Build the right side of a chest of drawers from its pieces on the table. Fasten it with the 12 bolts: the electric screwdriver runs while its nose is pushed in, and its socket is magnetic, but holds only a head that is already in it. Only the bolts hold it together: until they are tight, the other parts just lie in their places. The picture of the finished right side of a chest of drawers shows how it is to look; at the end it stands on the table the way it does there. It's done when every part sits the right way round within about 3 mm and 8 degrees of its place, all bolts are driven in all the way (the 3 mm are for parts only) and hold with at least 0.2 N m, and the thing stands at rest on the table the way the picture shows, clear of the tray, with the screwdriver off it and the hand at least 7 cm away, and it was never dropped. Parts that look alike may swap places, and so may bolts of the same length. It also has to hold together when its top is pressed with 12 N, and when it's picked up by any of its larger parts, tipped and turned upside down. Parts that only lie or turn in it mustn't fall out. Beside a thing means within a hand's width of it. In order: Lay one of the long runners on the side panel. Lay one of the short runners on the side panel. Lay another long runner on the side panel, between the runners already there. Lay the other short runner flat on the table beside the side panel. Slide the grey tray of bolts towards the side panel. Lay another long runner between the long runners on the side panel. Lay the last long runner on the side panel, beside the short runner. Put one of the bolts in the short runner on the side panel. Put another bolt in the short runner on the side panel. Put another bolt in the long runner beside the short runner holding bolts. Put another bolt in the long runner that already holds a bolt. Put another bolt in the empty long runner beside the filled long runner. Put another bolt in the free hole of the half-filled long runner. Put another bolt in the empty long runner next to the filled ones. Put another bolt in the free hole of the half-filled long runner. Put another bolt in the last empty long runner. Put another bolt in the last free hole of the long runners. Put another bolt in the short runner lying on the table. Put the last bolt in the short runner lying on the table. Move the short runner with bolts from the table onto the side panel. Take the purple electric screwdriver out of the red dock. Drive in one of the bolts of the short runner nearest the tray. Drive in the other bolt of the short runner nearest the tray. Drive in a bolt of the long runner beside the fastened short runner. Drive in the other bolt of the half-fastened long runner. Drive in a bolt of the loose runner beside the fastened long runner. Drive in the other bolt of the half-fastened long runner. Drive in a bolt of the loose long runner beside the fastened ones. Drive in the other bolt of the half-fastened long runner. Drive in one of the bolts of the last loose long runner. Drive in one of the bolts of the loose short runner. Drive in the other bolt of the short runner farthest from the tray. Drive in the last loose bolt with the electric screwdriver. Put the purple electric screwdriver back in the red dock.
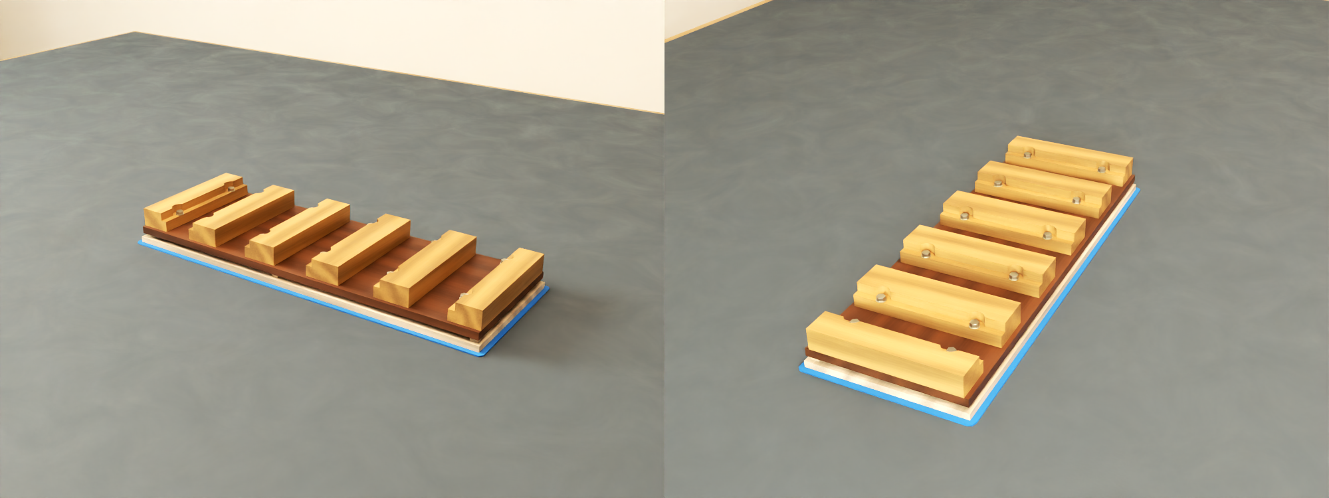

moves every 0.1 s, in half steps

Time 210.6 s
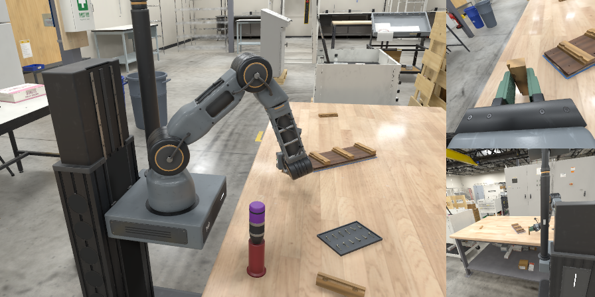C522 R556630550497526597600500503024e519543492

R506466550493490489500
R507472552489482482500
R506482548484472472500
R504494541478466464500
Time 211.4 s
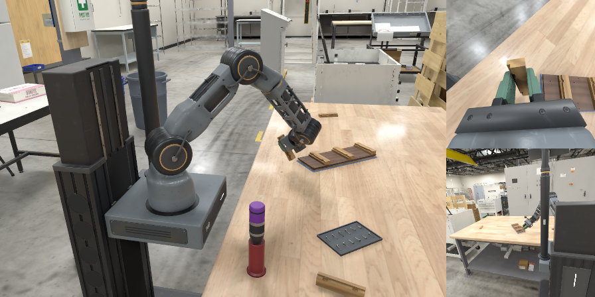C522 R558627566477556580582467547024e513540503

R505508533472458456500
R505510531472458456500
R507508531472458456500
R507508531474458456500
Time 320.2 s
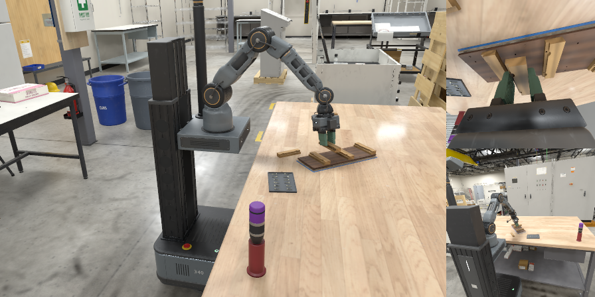C522 R606638587510597477593500538028e540534624

R517544493
R507524498
R501512498
R500504500
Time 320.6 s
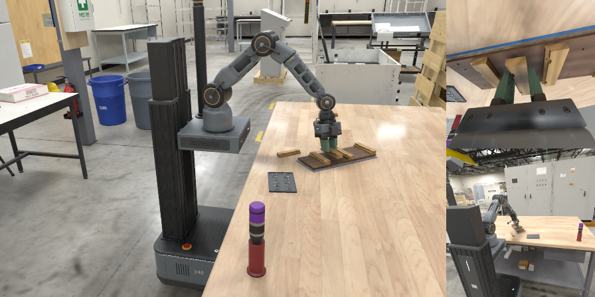C522 R607643586510597476592500538028e544538622

hold
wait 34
R500502500
R500506500
R501508498499500502500
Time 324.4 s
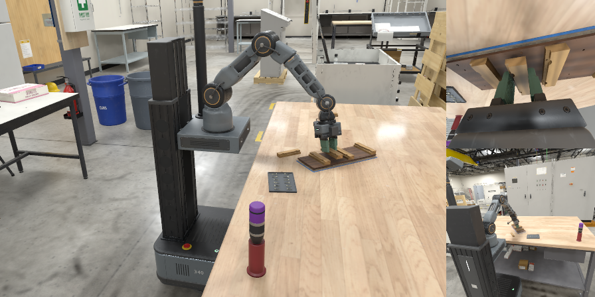C522 R607643586510597476593500538028e544538622

R501510498
R501510498
R500510500
R498510499
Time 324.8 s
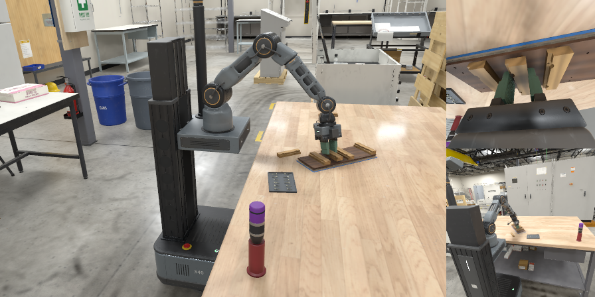C522 R608645586509597476593500538028e545539622

R498508499
R498506499
R500504500
R500504500
hold
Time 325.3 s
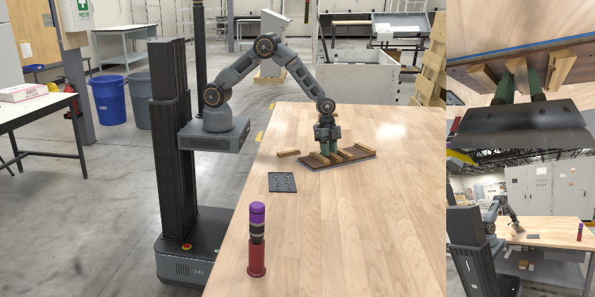C522 R607647586509597476592501538028e546540621

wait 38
R500502500500500500515
R500502500500500500510
hold
hold
hold
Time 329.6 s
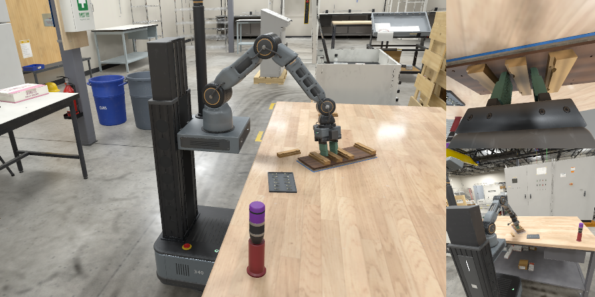C522 R607647586509597476592501538040e546540621

hold
hold
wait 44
R500496500
R500490500
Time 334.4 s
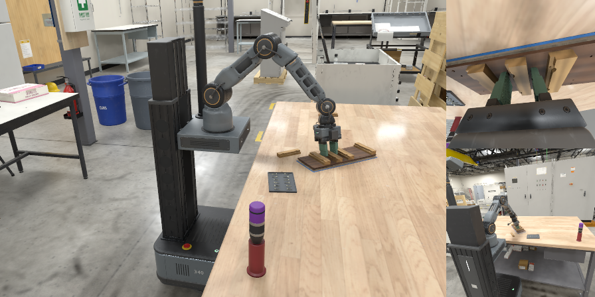C522 R607647586509597476592501538038e546540621

R498484499
R498478499
R499478502
R503482505500498500500
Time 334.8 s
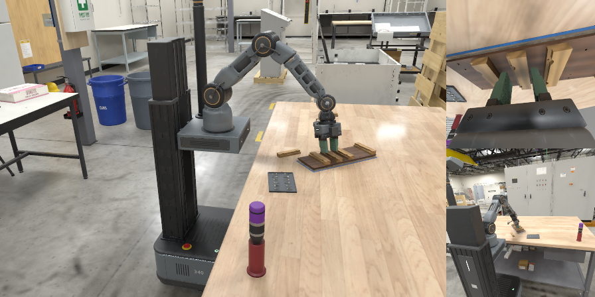C522 R607643586509597476592501538038e544538622

R507488519500494500513
R510488535498490499500
R513490559499486498500
R520492579497480495500
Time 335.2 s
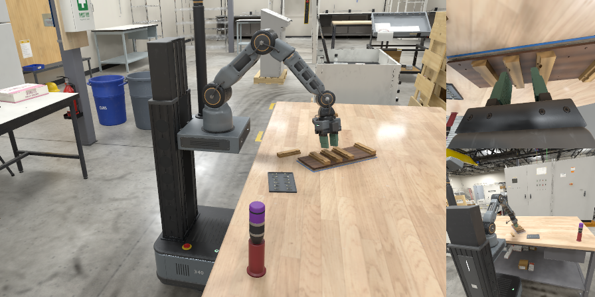C522 R609640593512596476590500544042e543536626

R525494596497476495500
R525496602497474495500
R526498606497474495500
R527500604497474495500
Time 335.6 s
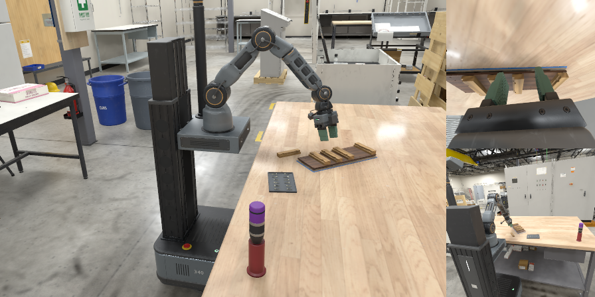C522 R614639610518595476582498558051e543534635

R529500603499474496500
R529500603499474496500
R528500605497474495500
R528498601497474495500
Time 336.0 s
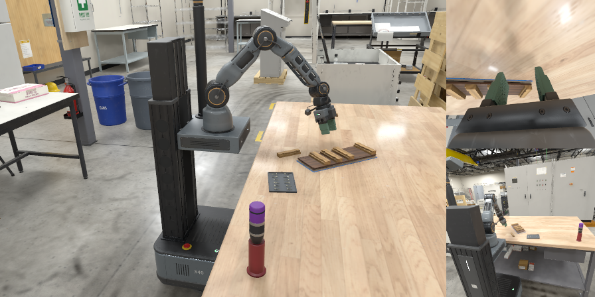C522 R621639635527594479568497574051e545535644

R528498601499474496500
R527498602499474496500
R529498603498474493500
R528500601498474493500
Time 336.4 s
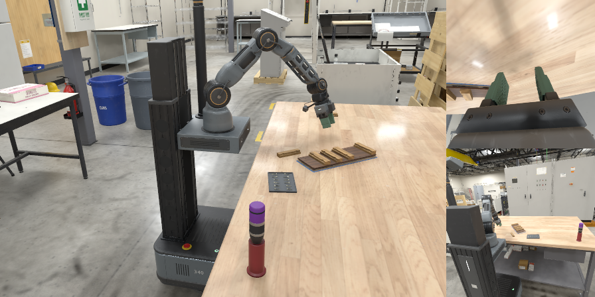C522 R626639654532593483555497584051e547537653

R528500601497474495500
R527502602497474495500
R528500607499472496500
R526500606499472496500
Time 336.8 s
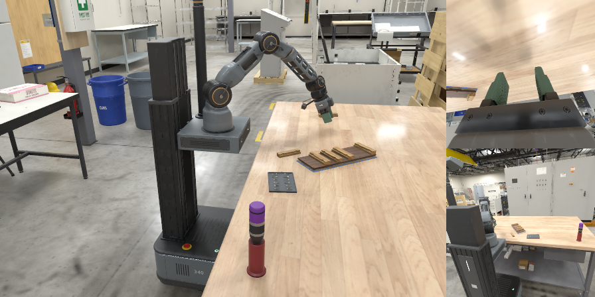C522 R632639678539591488535497593051e549542662

R526498606498474493500
R526500606498474493500
R526498606497474495500
R528498607499474496500
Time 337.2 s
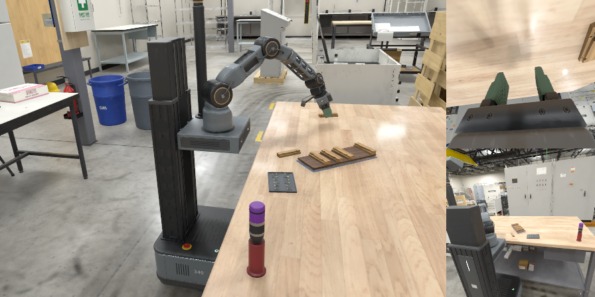C522 R637639697544590494519497598051e551549672

R527496609500474494500
R527498604498474493500
R524498597497474495500
R522500586499478496500
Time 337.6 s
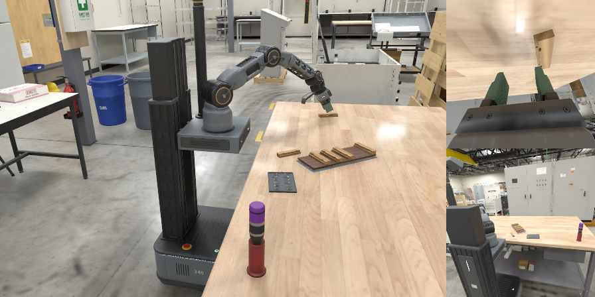C522 R644638722548588501498499600051e553560681

R517500566499482496500
R511500545499488498500
R507500525501494498500
hold
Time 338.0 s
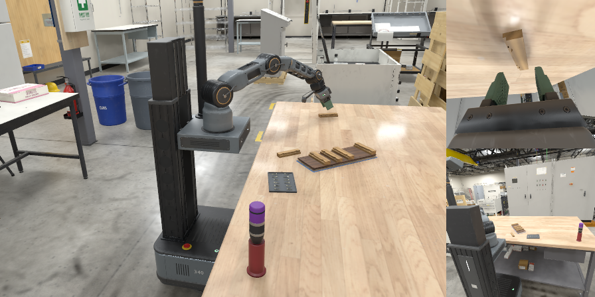C522 R646638733549587505489500599051e555569685

R502500501
R500500500500498500500
hold
R501500498500500500500
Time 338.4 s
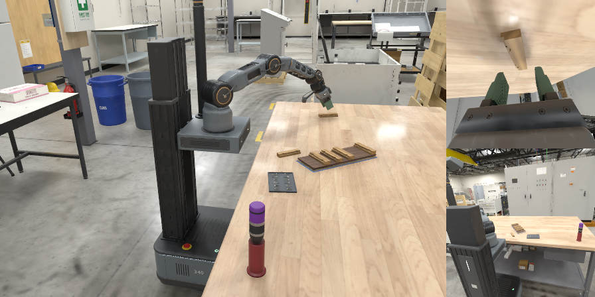C522 R646638733549587506488500599051e555569685

hold
hold
R500500500
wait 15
R500502500
R502506499
R504514499
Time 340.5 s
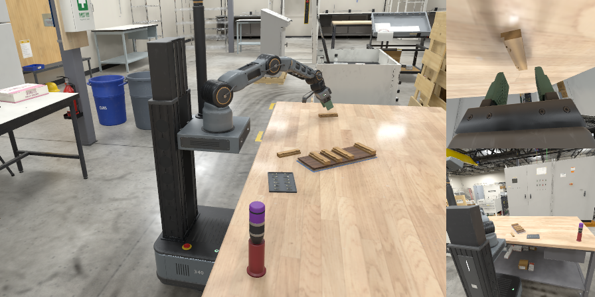C522 R647639733549587506488500599051e555570685

R507522498
R508530500
R508534500
R506532500
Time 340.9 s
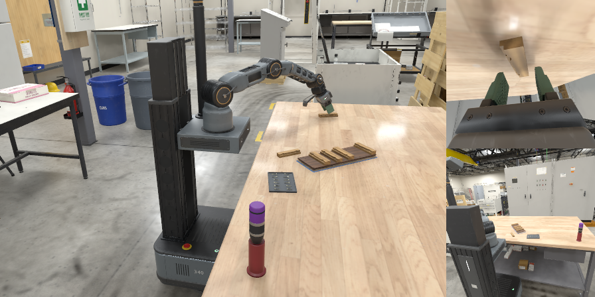C522 R648645733549587506488500599051e556575686

R504526499
R504518501
R502512501
hold
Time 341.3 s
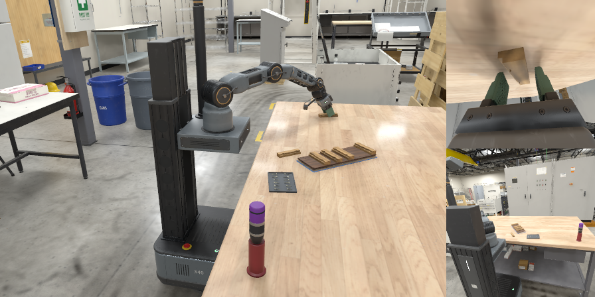C522 R649649733549587506488500599051e557579686

R500502500
R500502500500500500460
R500500500500500500460
R500498500500500500460
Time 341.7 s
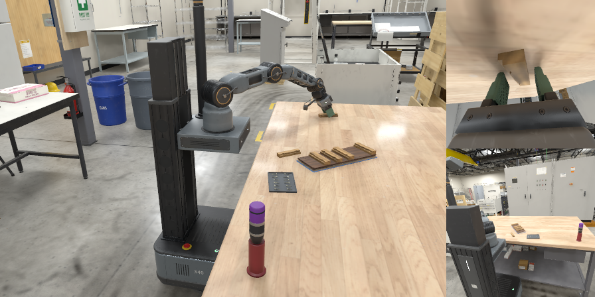C522 R649649733549587506488500599044e557579686

R500500500500500500460
R500502500500500500465
hold
hold
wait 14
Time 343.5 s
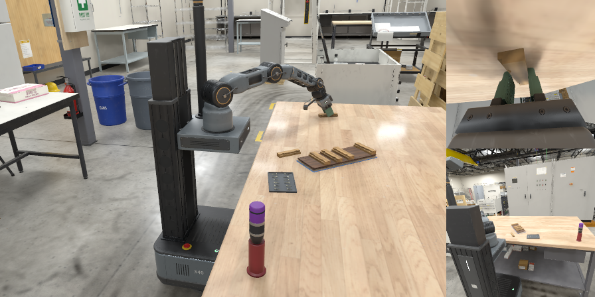C522 R649649733549587506488500599027e557579686

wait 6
R500500500
R500494500
R500488500
R499484498
R500480492
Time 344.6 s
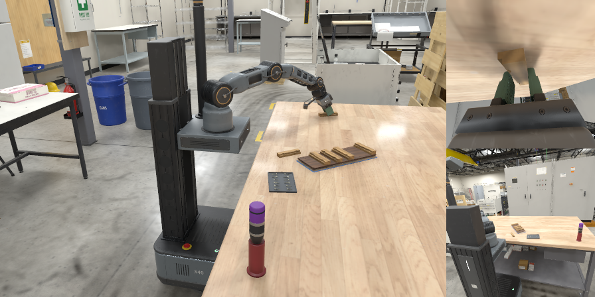C522 R649648733549587506488500599027e557577686

R500466481
R497454468
R495446448500504500500
R495450429500510500500
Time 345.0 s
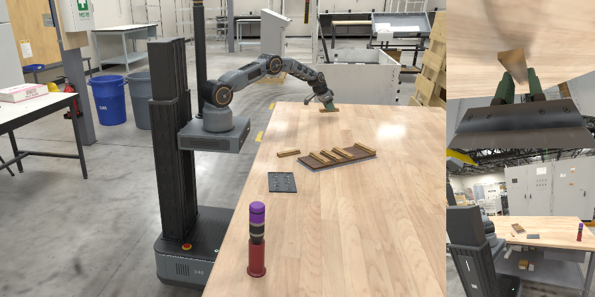C522 R648639726550587506489500599027e556567682

R494462410499518502500
R493476401499526502500
R491490393499530502500
R488496388500534500500
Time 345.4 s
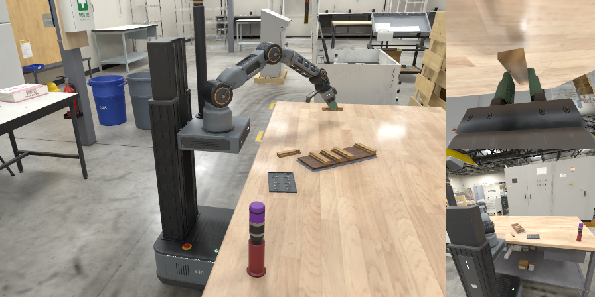C522 R647633706550587498506500600027e553554674

R489498386498536499500
R489498386498536499500
R492498384500536500500
R492498383500536500500
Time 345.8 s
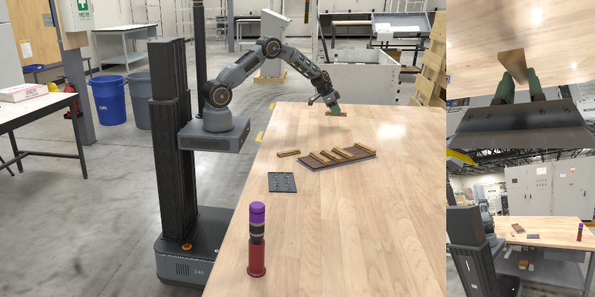C522 R644633682548587485531499595027e552546665

R493498385499534502500
R492496389499534502500
R492496391500536500500
R490498390498536499500
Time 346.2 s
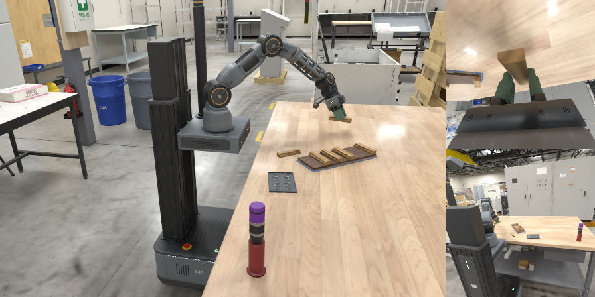C522 R643632659542587474554499584027e552543657

R492498389498534499500
R493498387500534500500
R494498389500534500500
R494498391499534502500
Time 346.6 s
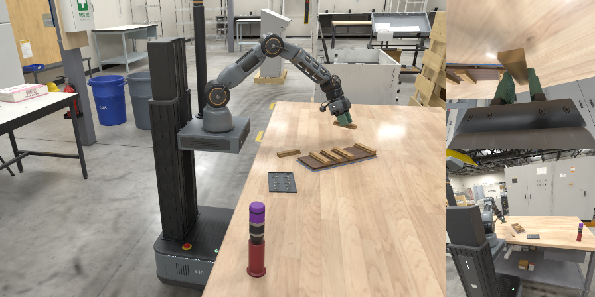C522 R641632636534587464573499569027e553543648

R492498391498536501500
R492500391498536499500
R491504393500532500500
R489510394500528500500
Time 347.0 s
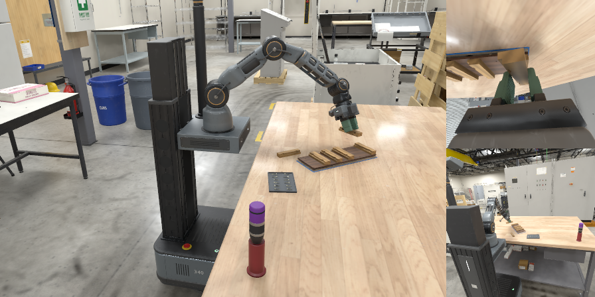C522 R639632613524587457587500549027e555545639

R490520405500522500500
R490528417498516499500
R492534437
R495534456500502500500
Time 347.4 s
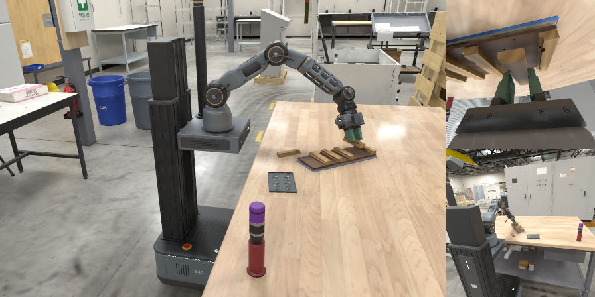C522 R637638595519587454593500538027e557550632

R498528479
R499516491
R499508498
hold
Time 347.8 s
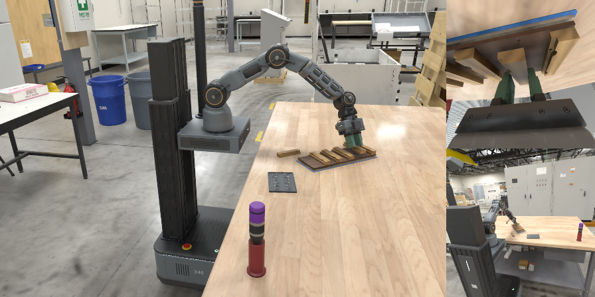C522 R636642592518587454593500538027e558552630

hold
hold
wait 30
R502502501
R502508499
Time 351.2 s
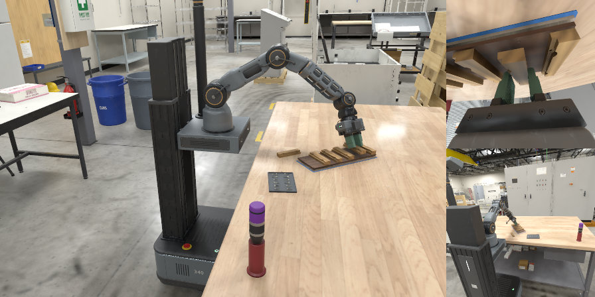C522 R637642592518587454593500538027e558552630

R501512498
R499512498
R500510500
R500508500
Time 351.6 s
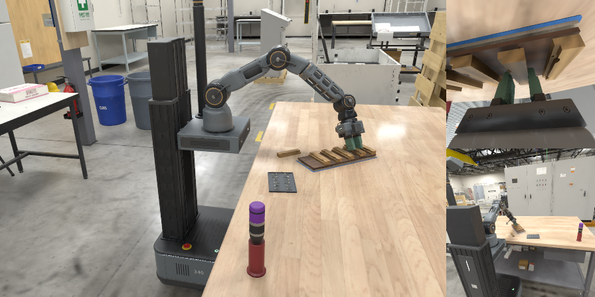C522 R637645592518587454593500538027e559553630

R500506500
R498504499
R498506499
hold
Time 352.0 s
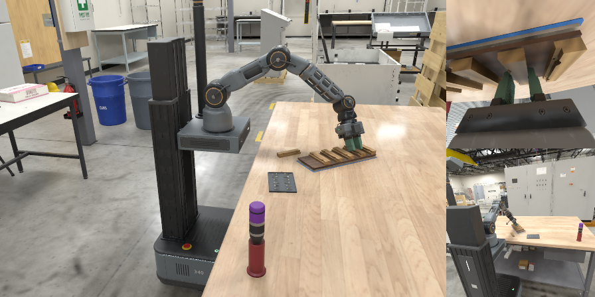C522 R636645592519587454593500538027e559554630

R500504500500500500500
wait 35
R498502499500500500515
R498502499500500500511
hold
hold
